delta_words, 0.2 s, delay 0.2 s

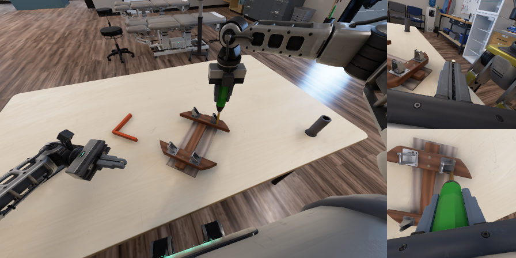R 106 324 424, 1 100 1, 100 -1 1, 33. L -212 374 181, 99 0 -15, -15 0 -99, 2. Base. Head -15 50. Camera 518, 0 77 64, 100 0 0

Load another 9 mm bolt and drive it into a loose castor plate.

R left 29 down 4 near 26 tipaway 10 tipright 11 close 10 L right 0 close 2 B500500500
